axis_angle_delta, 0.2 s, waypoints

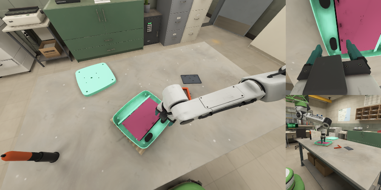R 655 -8 831, 0 0 -100, 89 45 0, 82. Base. Head -20 56. Camera 509 171 1360, 52 -19 -83, -34 -94 0

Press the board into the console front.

position: 0.0 -0.1 0.0; rotation: -0.02 0.01 1.00 1.5
base: 0.0 0.0 0.0
